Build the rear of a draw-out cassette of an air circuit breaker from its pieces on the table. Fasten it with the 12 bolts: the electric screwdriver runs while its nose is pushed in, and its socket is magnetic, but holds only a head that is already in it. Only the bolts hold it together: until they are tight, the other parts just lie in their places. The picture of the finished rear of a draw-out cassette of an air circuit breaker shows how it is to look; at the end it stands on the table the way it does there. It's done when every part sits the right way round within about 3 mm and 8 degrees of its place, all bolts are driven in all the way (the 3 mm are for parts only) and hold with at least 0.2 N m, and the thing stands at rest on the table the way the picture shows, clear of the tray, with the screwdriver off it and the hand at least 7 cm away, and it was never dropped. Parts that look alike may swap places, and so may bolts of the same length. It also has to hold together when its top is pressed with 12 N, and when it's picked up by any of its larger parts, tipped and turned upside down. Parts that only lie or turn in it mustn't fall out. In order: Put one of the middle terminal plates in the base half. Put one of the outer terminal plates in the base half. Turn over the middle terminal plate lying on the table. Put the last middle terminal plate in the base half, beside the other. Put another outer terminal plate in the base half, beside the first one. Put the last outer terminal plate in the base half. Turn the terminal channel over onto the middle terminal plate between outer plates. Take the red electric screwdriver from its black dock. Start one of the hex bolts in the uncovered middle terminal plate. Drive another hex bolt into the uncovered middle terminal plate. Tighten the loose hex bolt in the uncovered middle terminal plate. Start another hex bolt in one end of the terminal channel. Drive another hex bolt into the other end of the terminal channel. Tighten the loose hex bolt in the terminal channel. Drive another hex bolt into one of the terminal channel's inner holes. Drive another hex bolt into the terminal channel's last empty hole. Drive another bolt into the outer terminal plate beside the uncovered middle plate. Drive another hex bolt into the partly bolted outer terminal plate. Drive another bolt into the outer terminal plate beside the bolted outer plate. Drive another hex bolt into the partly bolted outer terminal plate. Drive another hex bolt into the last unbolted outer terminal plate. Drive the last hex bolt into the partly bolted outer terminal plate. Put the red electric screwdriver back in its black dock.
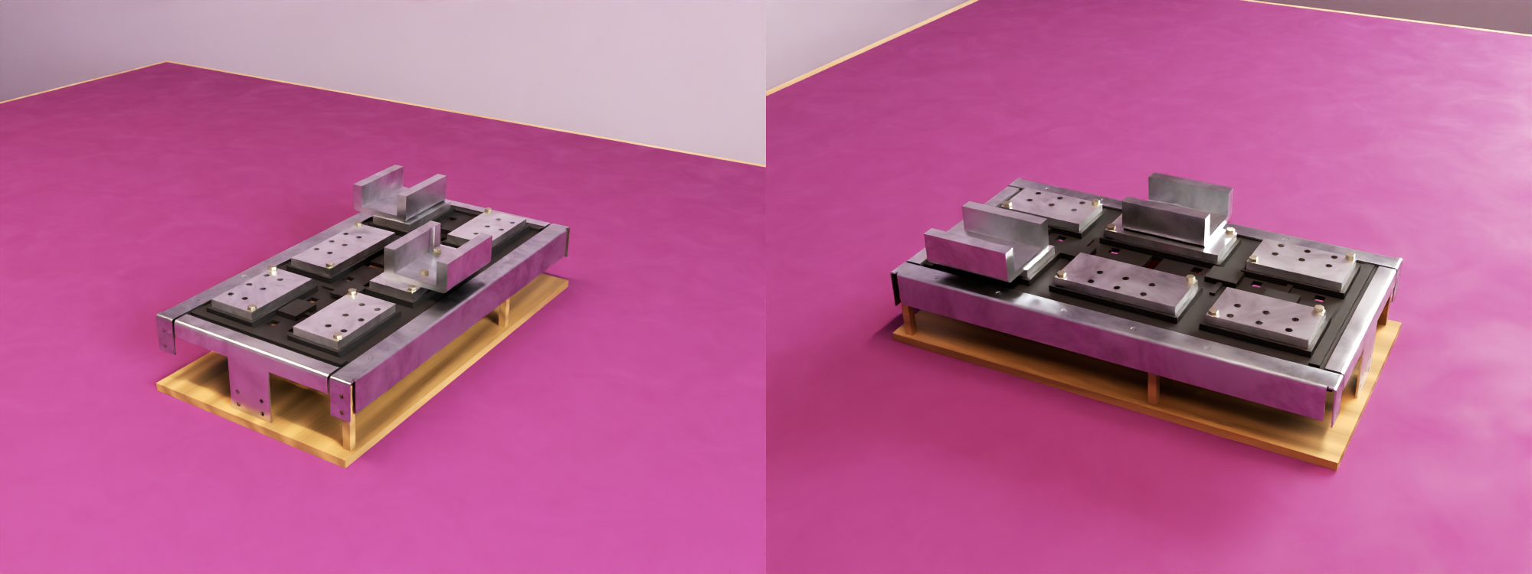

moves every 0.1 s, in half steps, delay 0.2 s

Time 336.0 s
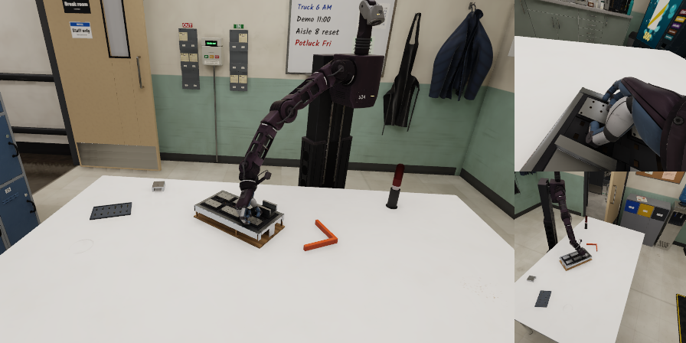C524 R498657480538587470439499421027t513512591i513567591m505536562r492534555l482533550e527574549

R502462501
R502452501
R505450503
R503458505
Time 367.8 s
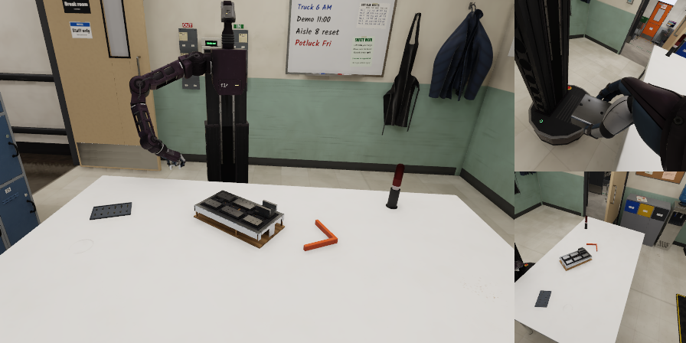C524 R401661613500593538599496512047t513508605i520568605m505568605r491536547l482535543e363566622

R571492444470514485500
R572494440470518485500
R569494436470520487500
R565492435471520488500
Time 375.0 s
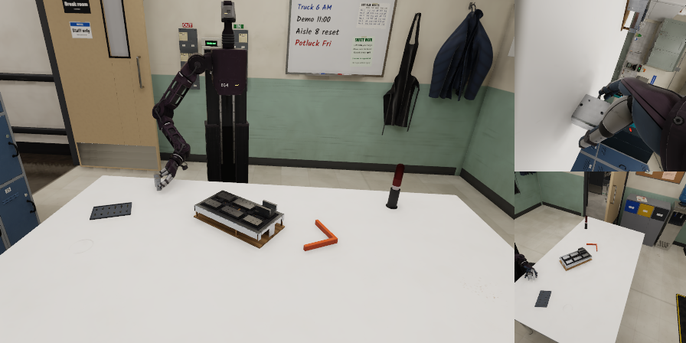C524 R390664570422549461544499410081t513491604i520586605m505586605r492535551l482533547e379603652

hold
Rl500500501
Rr500501501l500500501
Rl500500501
Rr500501501
hold
hold
Rl501500501
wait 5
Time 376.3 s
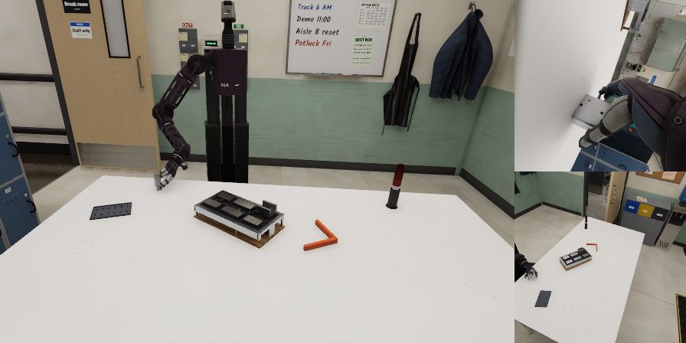C524 R390664570422549461544499410081t513492604i520586605m505586605r492534555l483533550e379603652

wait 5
R502498501
R510494506
R519488510
R528480512
R529472512
R527464510
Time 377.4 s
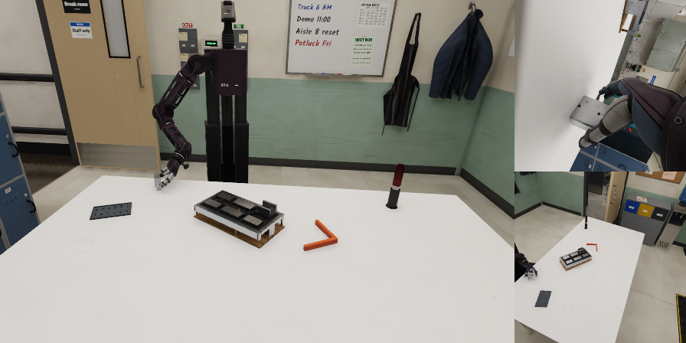C524 R392662572422549461544499410081t513492604i520586605m505586605r492534555l483533550e379603653

R522458507
R514450505
R506446501
R502452500
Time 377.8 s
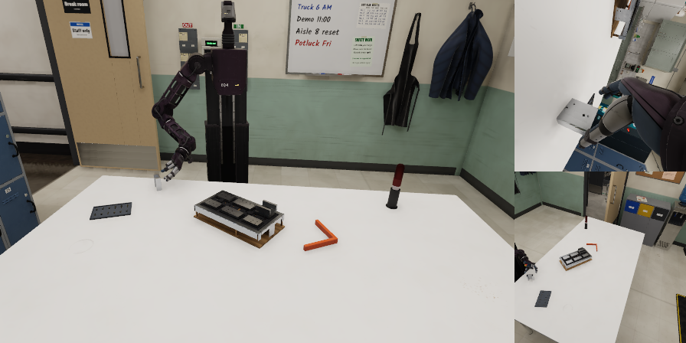C524 R397655574422549461544499410081t513492604i520586605m505586605r492534555l483533550e378603654

R502466500
R500482502
hold
hold
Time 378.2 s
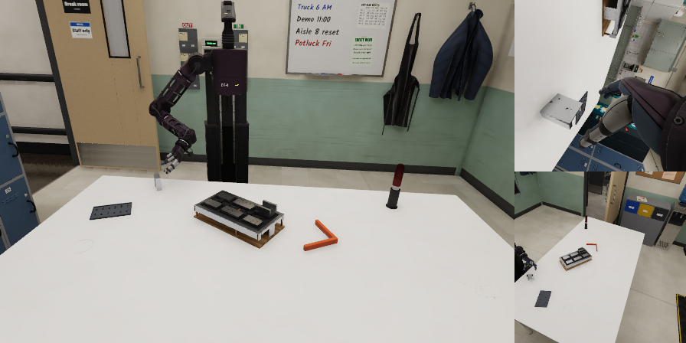C524 R398646574422549461544499410081t513492604i520586605m505586605r492534555l483533550e374600654

R502500500
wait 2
B501496500
B502486500
B504474500
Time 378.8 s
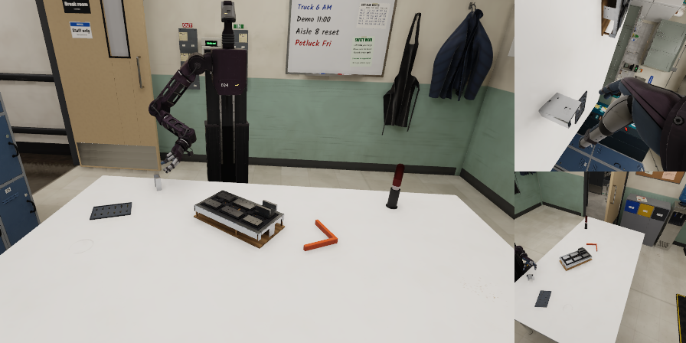C524 R397646574422549461544499410081t513492604i520586605m505586605r492534555l483533550e374600654

B506463500
B508454499
B509448499
B509445500
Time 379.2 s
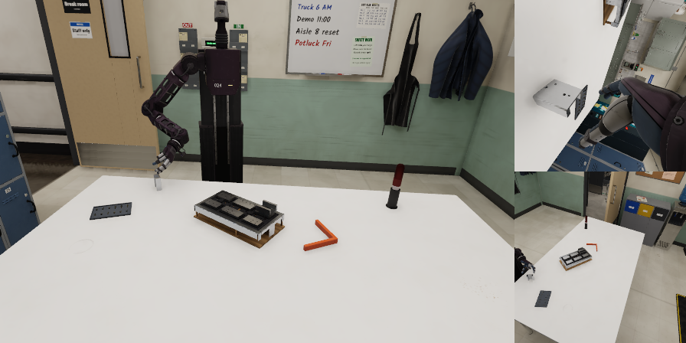C524 R386646570422549461544499410081t513492604i520586605m505586605r492534555l483533550e365600651

B509447500
B508450500
B507457499
B505467499
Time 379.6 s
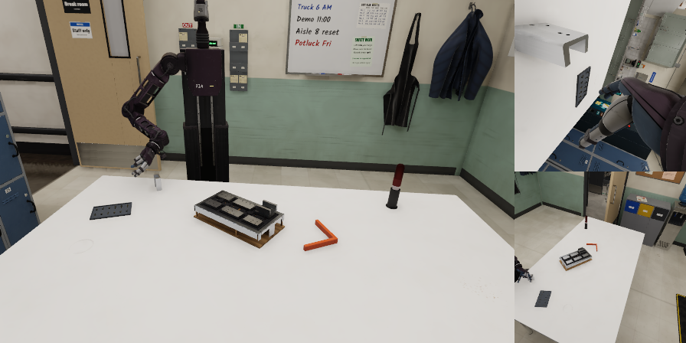C524 R364646562422549461544499410081t513492604i520586605m505586605r492534555l483533550e344600643

B504479500
B502491500
hold
hold
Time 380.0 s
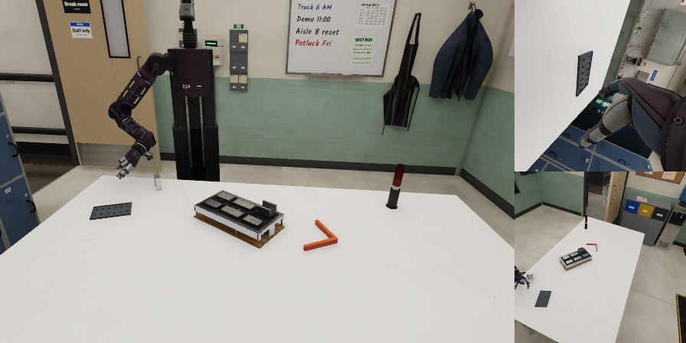C524 R352646557422549461544499410081t513492604i520586605m505586605r492534555l483533550e330600638

hold
hold
hold
hold
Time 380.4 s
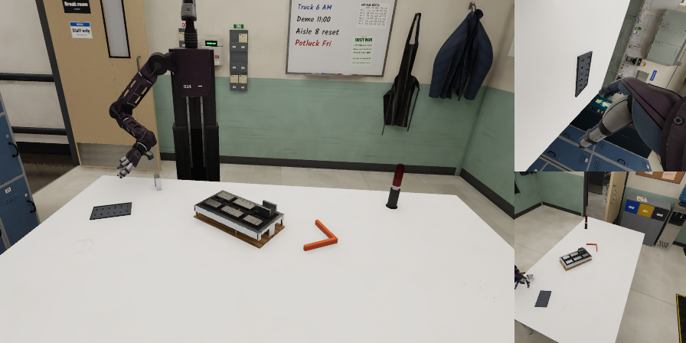C524 R353646558422549461544499410081t513492604i520586605m505586605r492534555l483533550e329600638

hold
hold
hold
hold
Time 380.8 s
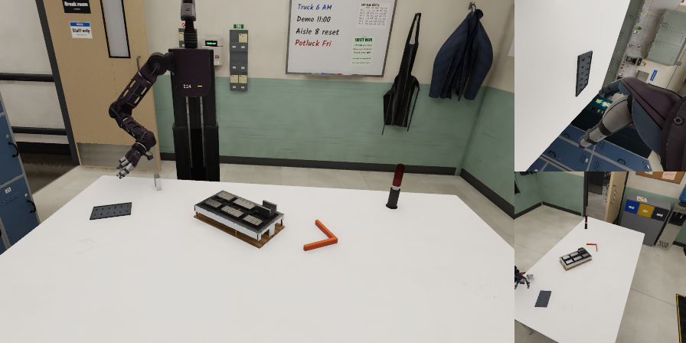C524 R353646558422549462544499410081t513492604i520586605m505586605r492534555l483533550e329600638

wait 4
R504500499t500506500i500494500m500495500
R505502497501498496500
R511504495500496492500t500503500i500499500m500499500
R519508491501492485500t500501500i500499500m500498500
R525514486501490479500i500499500
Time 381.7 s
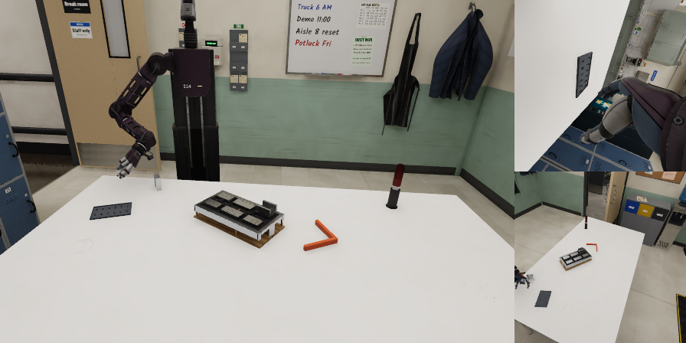C524 R353646557423550461545499410071t513497604i520581605m505582605r492534555l483533550e329600638

R528520481500488473500
R532524480501486469500
R537522481502484467500
R537518483504484464500
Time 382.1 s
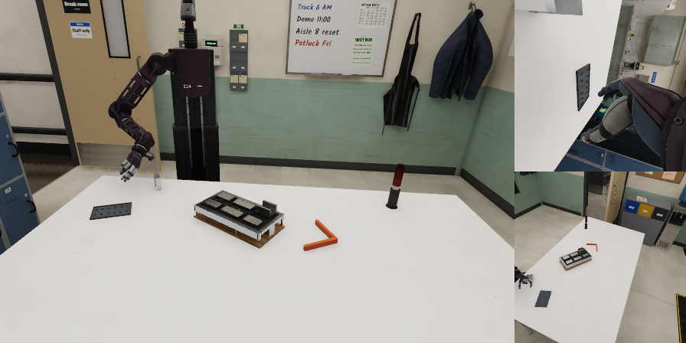C524 R358650554435562456550492414070t513498604i520580605m505581605r492534555l483533550e329600637

R538512487506484464500
R537508489508486463500
R535506492510488463500
R534504494512488462500
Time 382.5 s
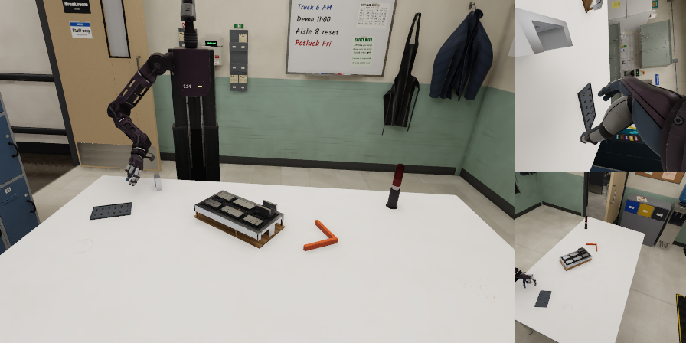C524 R366654551457577453556481419070t513498604i520580605m505581605r492534555l483533550e329599636

R531502499512488464500
R527502502514490464500
R526502504516492463500
R524502507518492465500
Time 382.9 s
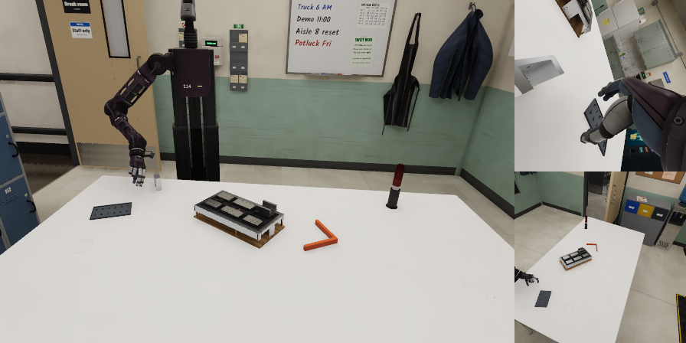C524 R373655550482588457556473422070t513498604i520580605m505581605r492534555l483533550e326596633

R523502509518492465500
R519500510519494467500
R515500511521494466500
R513500511523494466500
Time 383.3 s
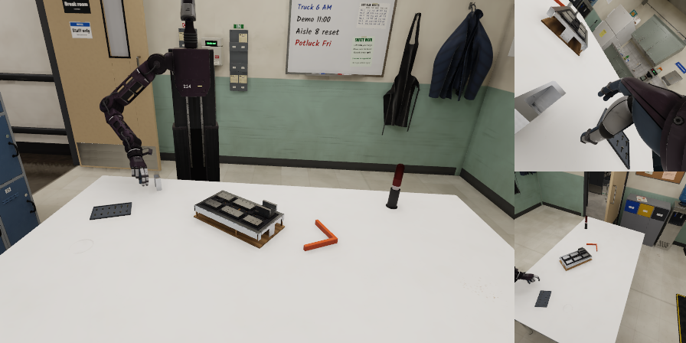C524 R378656552507595468553469421070t513498604i520580605m505581605r492534555l483533550e324592629

R511500512523496468500
R510500514524496470500
R510500516526496469500
R506500515526496469500
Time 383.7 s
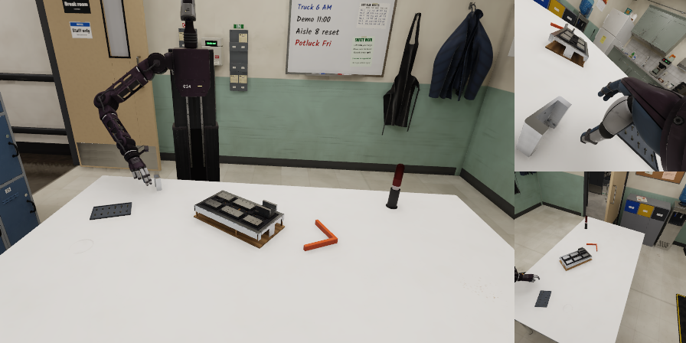C524 R382656554530594483549470418070t513498604i520580605m505581605r492534555l483533550e321586623

R502500516528496471500
R500500516528496471500
R497502515528496473500
R498504517528496473500
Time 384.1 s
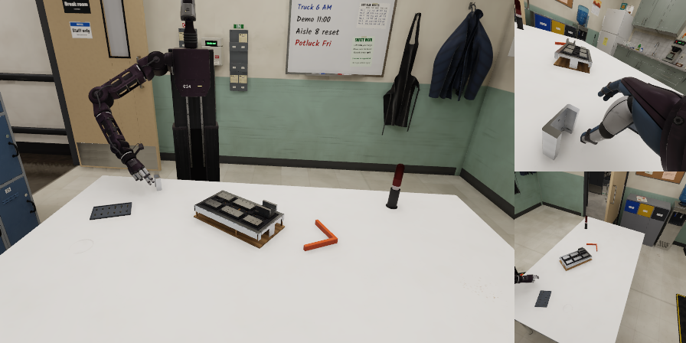C524 R383656558549587501545476414070t513498604i520580605m505581605r492534555l483533550e320579614

R496504517529496475500
R494502516529498475500
R489502515531498474500
R487502515529496477500
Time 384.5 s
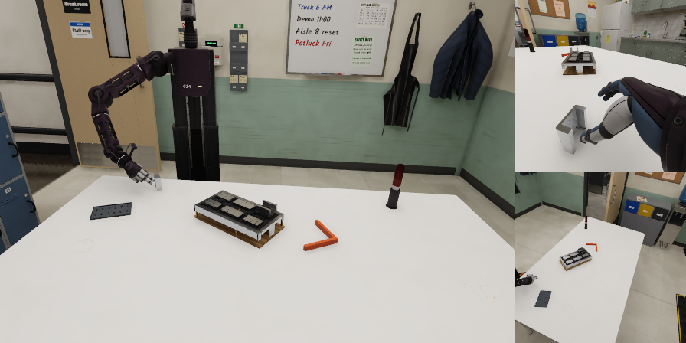C524 R382657561565574519543485411070t513498604i520580605m505581605r492534555l483533550e323576607

R489502513526496479500
R492504510523498482500
R500510510518498488500
R509516510510498491500
